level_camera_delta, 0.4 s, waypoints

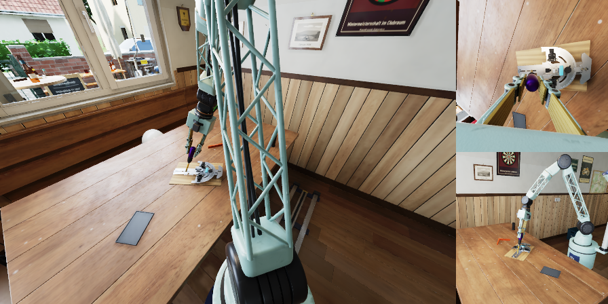R -204 518 701, -36 93 2, 89 35 -29, 34. Base. Head -56 37. Camera 1456, 0 60 80, 100 0 0

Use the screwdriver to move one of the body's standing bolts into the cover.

R502499499500500498466
